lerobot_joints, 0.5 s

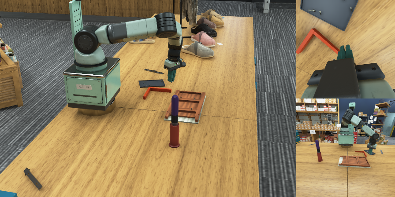R joints -3 76 59 100 -73 53 -54, 335 318 61, -11 7 -99, 55 83 0, 6. Camera 688 -1697 901, -21 88 -43, 97 23 -1
{"j1.pos": -3.2, "j2.pos": 76.1, "j3.pos": 59.2, "j4.pos": 100.4, "j5.pos": -72.5, "j6.pos": 53.4, "j7.pos": -53.9, "grip.pos": 6}

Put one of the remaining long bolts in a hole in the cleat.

{"j1.pos": -17.9, "j2.pos": 69.8, "j3.pos": 45.2, "j4.pos": 93.4, "j5.pos": -78.5, "j6.pos": 67.6, "j7.pos": -25.8, "grip.pos": 4}
